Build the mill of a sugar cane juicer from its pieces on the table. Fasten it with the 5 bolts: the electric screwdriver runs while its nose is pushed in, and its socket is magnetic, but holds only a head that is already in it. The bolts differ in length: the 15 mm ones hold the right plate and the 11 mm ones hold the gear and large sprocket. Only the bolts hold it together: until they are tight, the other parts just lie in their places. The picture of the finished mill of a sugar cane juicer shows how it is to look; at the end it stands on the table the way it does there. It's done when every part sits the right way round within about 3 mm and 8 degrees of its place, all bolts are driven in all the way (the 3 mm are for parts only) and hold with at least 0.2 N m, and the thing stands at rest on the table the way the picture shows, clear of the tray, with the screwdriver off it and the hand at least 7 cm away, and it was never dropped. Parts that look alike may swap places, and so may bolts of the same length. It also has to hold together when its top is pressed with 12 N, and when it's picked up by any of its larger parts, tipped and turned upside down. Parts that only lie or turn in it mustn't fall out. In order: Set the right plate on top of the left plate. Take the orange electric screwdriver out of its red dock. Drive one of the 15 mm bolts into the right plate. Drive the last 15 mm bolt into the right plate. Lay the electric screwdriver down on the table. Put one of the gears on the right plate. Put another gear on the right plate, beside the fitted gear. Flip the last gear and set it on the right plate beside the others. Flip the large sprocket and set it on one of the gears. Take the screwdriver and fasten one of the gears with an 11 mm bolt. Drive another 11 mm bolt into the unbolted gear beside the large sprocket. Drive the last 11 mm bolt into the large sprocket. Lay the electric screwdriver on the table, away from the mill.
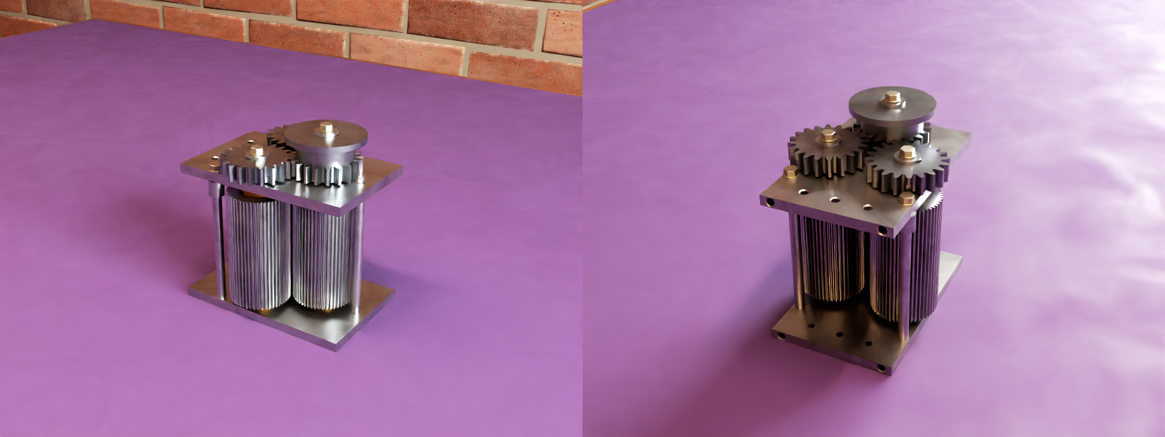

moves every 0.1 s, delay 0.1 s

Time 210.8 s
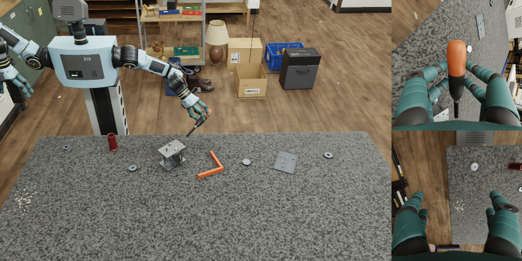C540 R295699543500600501600500502112t519434631i519566631m481566631r481434631e253641610 L503748568563572473551434444024t519520630i519479630m481479630r481520630e461732656

L498495509505500498500
hold
hold
hold
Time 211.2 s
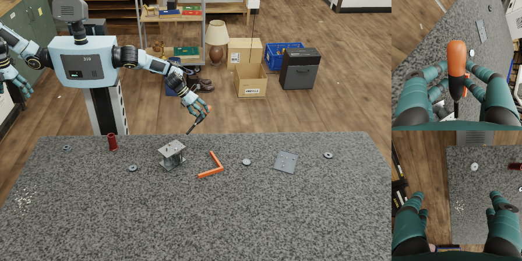C540 R295699543500600501600500502112t519434631i519566631m481566631r481434631e253641610 L503747571565573477549437440024t519520630i519479630m481479630r481520630e461731656

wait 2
L499498501
hold
B500501500
B500506500
B500513500
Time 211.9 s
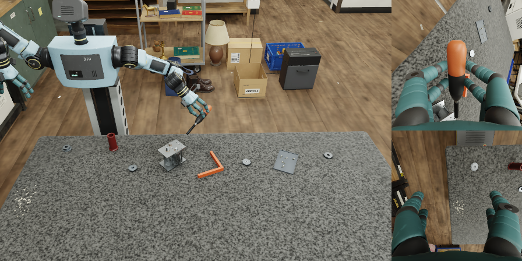C540 R295699543500600501600500502112t519434631i519566631m481566631r481434631e253641610 L503747571565572477549437440024t519520630i519479630m481479630r481520630e461731656

B500522500
B500529500
B500536500
B500543500
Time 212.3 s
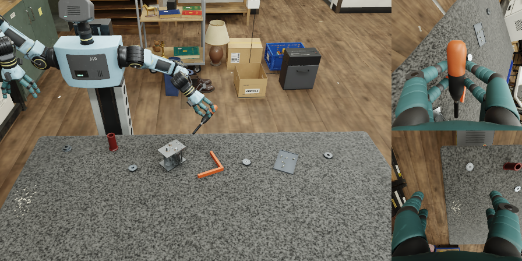C540 R304699543500600501600500502112t519434631i519566631m481566631r481434631e261641610 L513747571565572477549437440024t519520630i519479630m481479630r481520630e469731656

B500549500
Lr500463477 B500554500
B501558500
B501562500
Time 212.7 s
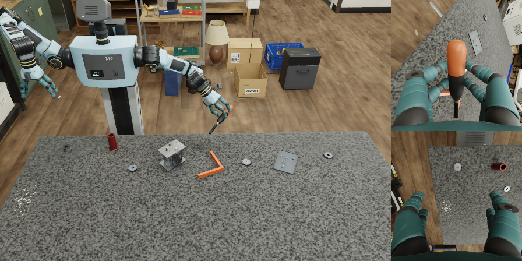C540 R325699544500600501600500502112t519434631i519566631m481566631r481434631e281641610 L533747572565572477549437440024t519520630i519479630m481479630r481520630e489731657

B500566500
B500568500
B500569500
B500569501
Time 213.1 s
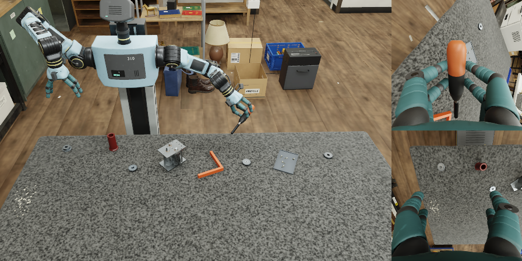C540 R353698544500600501600500502112t519434631i519566631m481566631r481434631e307641610 L561747572565572477549437440024t519520630i519479630m481479630r481520630e515731657

B500569501
B500567500
Lr500464478 B500565500
B500562500
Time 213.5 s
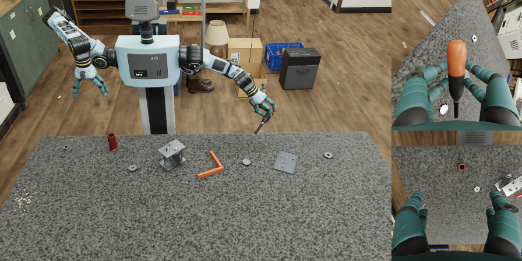C540 R381699544500600501600500502112t519434631i519566631m481566631r481434631e336641611 L590748572565573477549437440024t519520630i519479630m481479630r481520630e544731657

B501558500
B501553500
B500548500
B500541500
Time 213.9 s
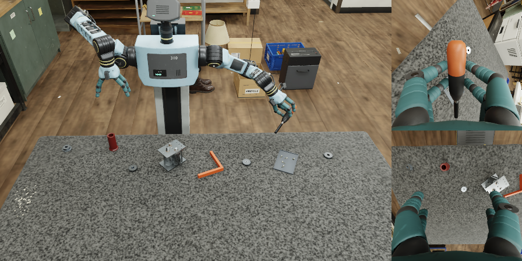C540 R407699544500600501600500502112t519434631i519566631m481566631r481434631e365641611 L615748573565573477549437440024t519520630i519479630m481479630r481520630e573731658

B500535500
B500528500
B500520500
B500512500
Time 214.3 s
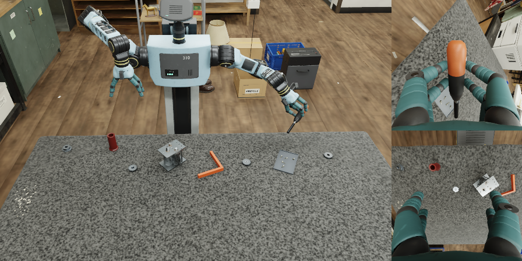C540 R418698545500600501600500502112t519434631i519566631m481566631r481434631e375641611 L627748573565573477549437440024t519520630i519479630m481479630r481520630e583731658

hold
hold
hold
hold
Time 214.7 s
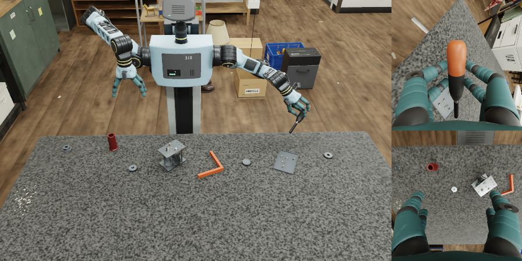C540 R420699545500600501600500502112t519434631i519566631m481566631r481434631e378641611 L628747573565572477549437440024t519520630i519479630m481479630r481520630e586731658

hold
hold
hold
hold
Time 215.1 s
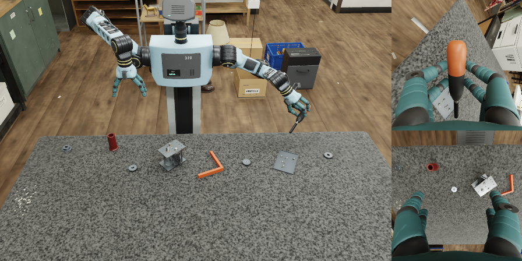C540 R420698545500600501600500502112t519434631i519566631m481566631r481434631e378641611 L629748573565573477549437440024t519520630i519479630m481479630r481520630e586731658

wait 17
Lt500479492
hold
hold
hold
hold
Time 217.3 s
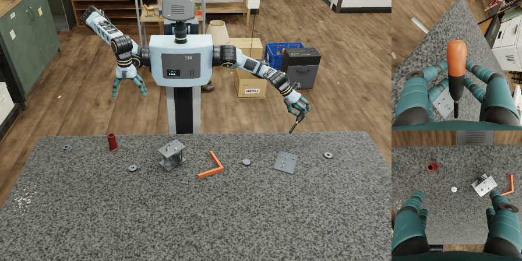C540 R420699545500600501600500502112t519434631i519566631m481566631r481434631e378641611 L628747573565572477549437440024t519520630i519479630m481479630r481520630e586731658

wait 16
L499499501
L499501501
L499506502
L499513502
L499520503
L499529504
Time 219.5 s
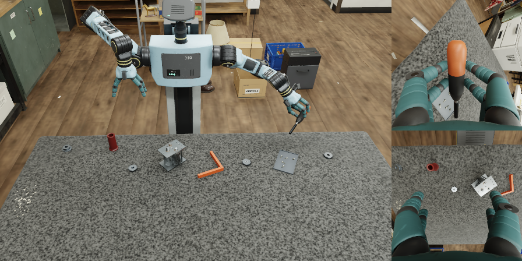C540 R420699545500600501600500502112t519434631i519566631m481566631r481434631e378641611 L629750573565572477549437440024t519520630i519479630m481479630r481520630e586732659

L500537505
L498542503
L497543500
L495539497
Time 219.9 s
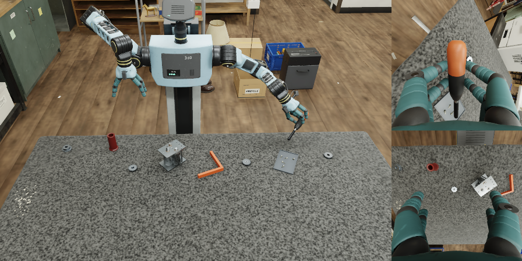C540 R420698545500600501600500502112t519434631i519566631m481566631r481434631e378641611 L629761574565572477549437440024t519520630i519479630m481479630r481520630e583733661

L495533495
L495524496
L495518497
L496512499
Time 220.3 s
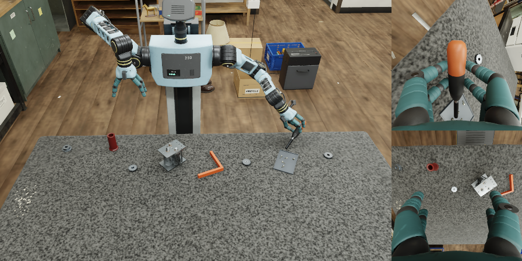C540 R420699545500600501600500502112t519434631i519566631m481566631r481434631e378641611 L628774572565572477549437440024t519520630i519479630m481479630r481520630e582735661

L496508500
hold
hold
L499499501
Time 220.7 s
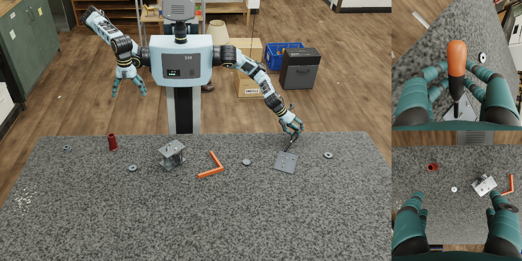C540 R420699545500600501600500502112t519434631i519566631m481566631r481434631e378641611 L627778572565572477549437440024t519520630i519479630m481479630r481520630e582735661

hold
hold
hold
hold
hold
hold
hold
hold
hold
hold
hold
hold
hold
hold
hold
hold
hold
Lt500478491
hold
hold
hold
hold
hold
hold
hold
hold
hold
hold
Lm501536479
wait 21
L498499500
L497499499
L495500498
L494501496
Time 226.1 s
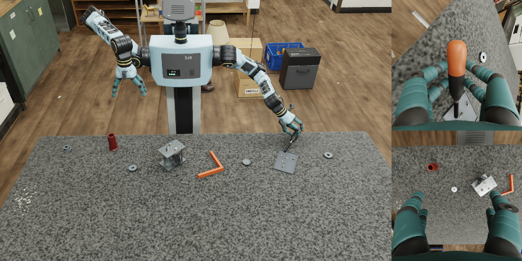C540 R420699545500600501600500502112t519434631i519566631m481566631r481434631e378641611 L626778571565572477549437440024t519520630i519479630m481479630r481520630e582736660

L493501495499500499500
L492501494
L493501495
L494501496499499500500
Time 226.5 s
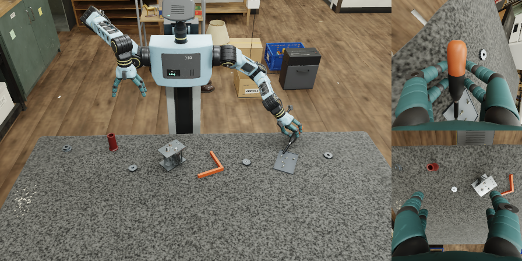C540 R420699545500600501600500502112t519434631i519566631m481566631r481434631e378641611 L624779569566572477548436440024t519520630i519479630m481479630r481520630e582736659

L496501498
L496500498
hold
L497499498
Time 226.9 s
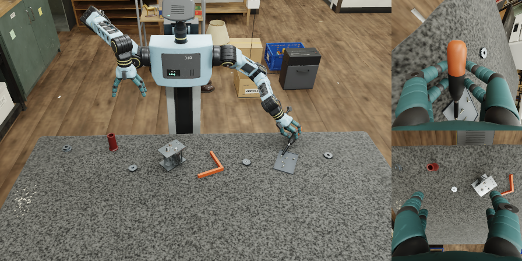C540 R420699545500600501600500502112t519434631i519566631m481566631r481434631e378641611 L623780568566572477549436441024t519520630i519479630m481479630r481520630e582737657

L497499498e499504497
L497500498
L497500498
L497500498
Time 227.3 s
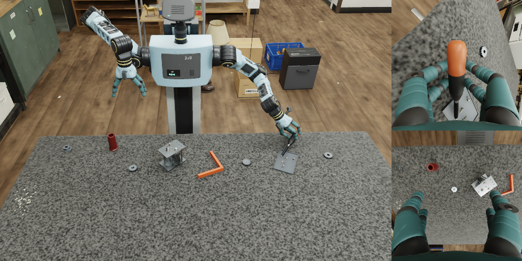C540 R420699545500600501600500502112t519434631i519566631m481566631r481434631e378641611 L623780567566572477549436441024t519520630i519479630m481479630r481520630e582738657

L497500499
L497499499
L497499499
L497498499
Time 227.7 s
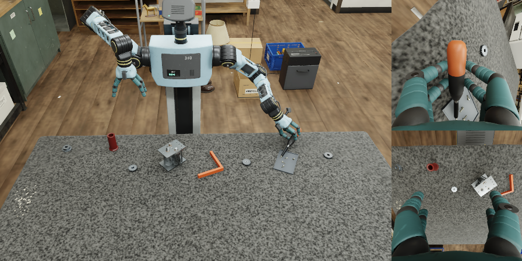C540 R420699545500600501600500502112t519434631i519566631m481566631r481434631e378641611 L622781566566572477549436441024t519520630i519479630m481479630r481520630e582738656

L497499499
L497499499
L498498500
L499495502
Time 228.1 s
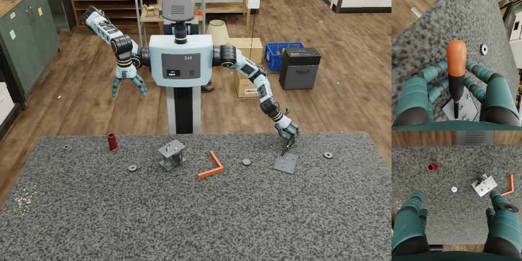C540 R420699545500600501600500502112t519434631i519566631m481566631r481434631e378641611 L621781566566572477549436441024t519520630i519479630m481480630r481520630e582738655

L500494503
L502494504
L504495507
L506494510
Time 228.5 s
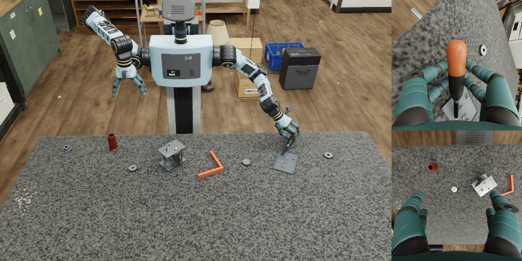C540 R420699545500600501600500502112t519434631i519566631m481566631r481434631e378642611 L622779566566572477549436441024t519520630i519479630m481480630r481520630e582738656

L507494512
L507494512
L506495510
L504496507
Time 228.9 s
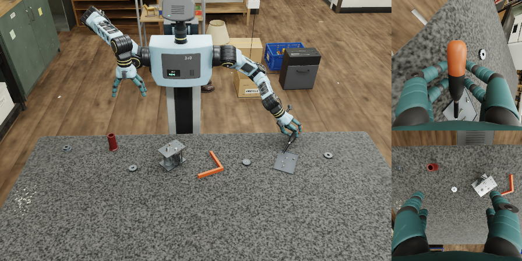C540 R420699545500600501600500502112t519434631i519566631m481566631r481434631e378642611 L624778570566572477549436441024t519520630i519479630m481480630r481520630e582737659

L502497504
hold
hold
hold
hold
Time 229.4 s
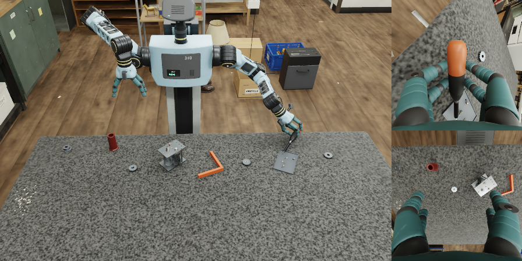C540 R420699545500600501600500502112t519434631i519566631m481566631r481434631e378642611 L625777571566572477549436441024t519520630i519479630m481480630r481520630e581736660

hold
hold
hold
hold
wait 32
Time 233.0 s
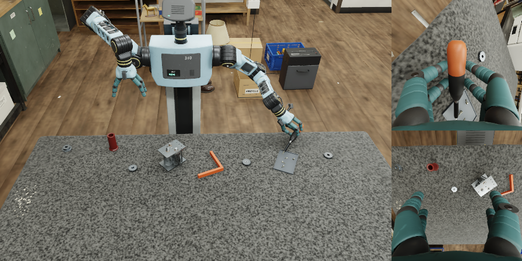C540 R420699545500600501600500502112t519434631i519566631m481566631r481434631e378641611 L625777571566572477549436441024t519520630i519479630m481480630r481520630e581736660

hold
hold
hold
hold
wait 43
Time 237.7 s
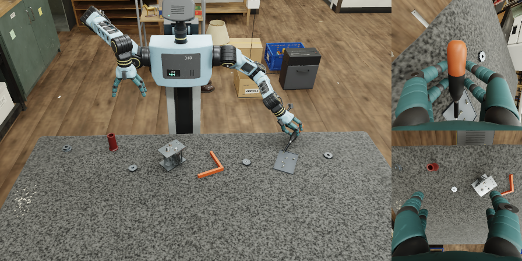C540 R420699545500600501600500502112t519434631i519566631m481566631r481434631e378641611 L625777571566572477549436441024t519520630i519479630m481480630r481520630e581736660

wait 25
L499497501
L499494501
L500490501500500501500
L500486501501500503500
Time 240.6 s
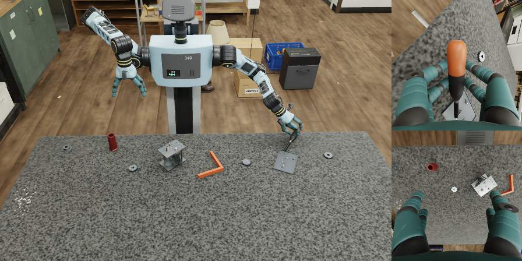C540 R420699545500600501600500502112t519434631i519566631m481566631r481434631e378641611 L625777571566572477549436441024t519520630i519479630m481480630r481520630e581736660

L500485500502499507500
L499486499502499511500
L497488498503498516500
L494490498504497520500
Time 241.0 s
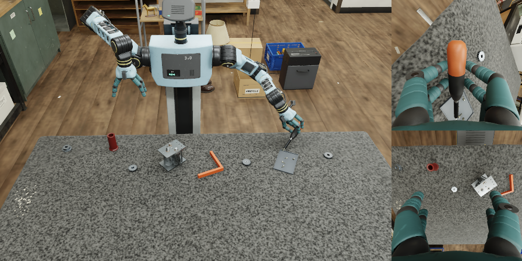C540 R420699545500600501600500502112t519434631i519566631m481566631r481434631e378642611 L625772571557579480557444440024t519520630i519480630m481480630r481520630e584735658

L491491498504496522500
L488492497504495522500
L484493495504493522500
L480492494504492522500
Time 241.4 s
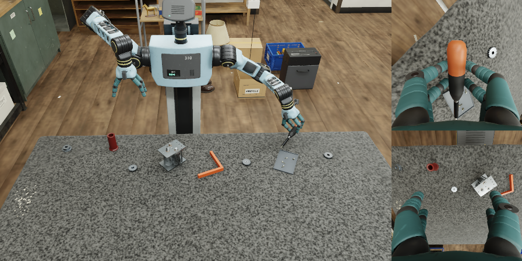C540 R420699545500600501600500502112t519434631i519566631m481566631r481434631e378642611 L622771570539591485570461441024t519520630i519480630m481480630r481520630e586735653

L476492493504490522500e511494476
L472492493504489521500e514486481
L467492493504488520500e517479485
L461492493504486519500e517476488
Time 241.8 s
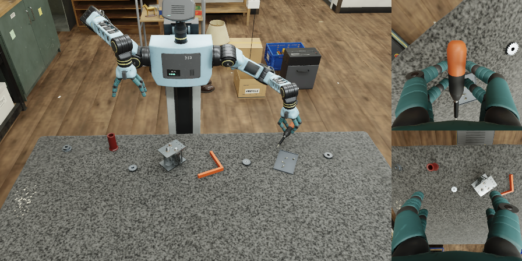C540 R420699545500600501600500502112t519434631i519566631m481566631r481434631e378641611 L612768567513599494585485450024t519520630i519480630m481480630r481520630e592732644

L456490493504485519500e517474489
L452488492505483518500e517470488
L449486491506482517500e515472485
L445484490506481515500
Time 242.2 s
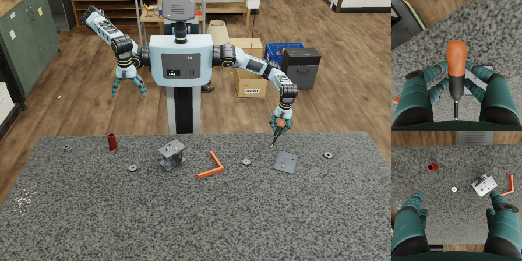C540 R420698545500600501600500502112t519434631i519566631m481566631r481434631e378641611 L596765564494600500594506466024t519520630i519480630m481480630r481520630e597722640

L441484490507481514500
L437484489507481513500
L436484488508481513500e509476475
L435484487508480512500
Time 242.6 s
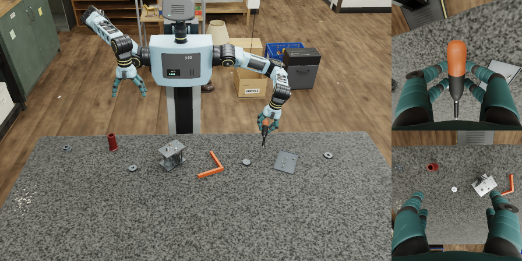C540 R420699545500600501600500502112t519434631i519566631m481566631r481434631e378641611 L578761560480598504597520486024t519520630i519480630m481480630r481520630e599718635

L438484488509480511500e509461471
L444484490508481510500e505473473
L452484491508483509500e498500475
L453483489508483509500
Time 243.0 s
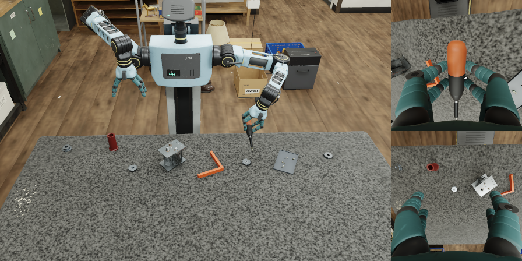C540 R420699545500600501600500502112t519434631i519566631m481566631r481434631e378641611 L558756556468594508594531510024t519520630i519480630m481480630r481520630e603706625

L447481486509483510500e485540466
L443481485511483510500
L442479485512483510500
L443477487513483510500
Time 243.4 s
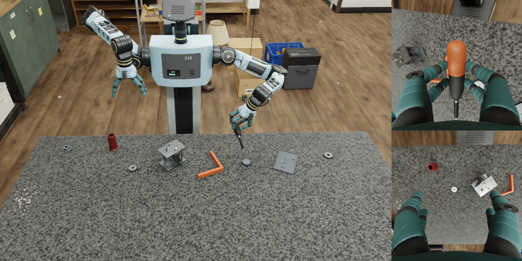C540 R420699545500600501600500502112t519434631i519566631m481566631r481434631e378641611 L541750551456589512586539532024t519520630i519480630m481480630r481520630e599717615

L444476489513483511500
L447476489513483511500
L449477488514484511500
L452478488515485511500
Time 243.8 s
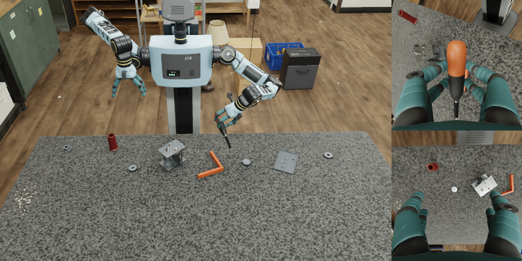C540 R420699545500600501600500502112t519434631i519566631m481566631r481434631e378642611 L522742547443581515573541555024t519520630i519480630m481480630r481520630e590726602

L454478488515486512500
L457478489516486513500
L460477490516487513500i501534483
L463478490517488513500
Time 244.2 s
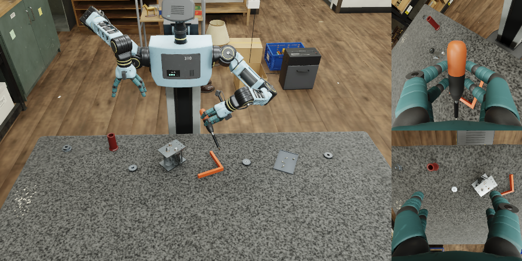C540 R420699545500600501600500502112t519434631i519566631m481566631r481434631e378642611 L506735543430569520558537573024t519520630i519480630m481480630r481520630e582730592

L466478489517489514500
L469480488517490514500
L473481488517490515500
L475483488517491515500e479512493
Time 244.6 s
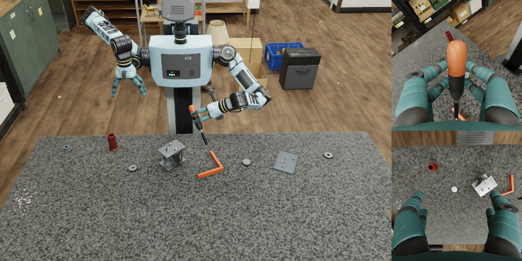C540 R420699545500600501600500502112t519434631i519566631m481566631r481434631e378642612 L494727539418553523543529586024t519520630i519480630m481480630r481520630e575732586

L477484489517492515500
L478486491517494515500
L479487492518495516500
L481490494518495516500
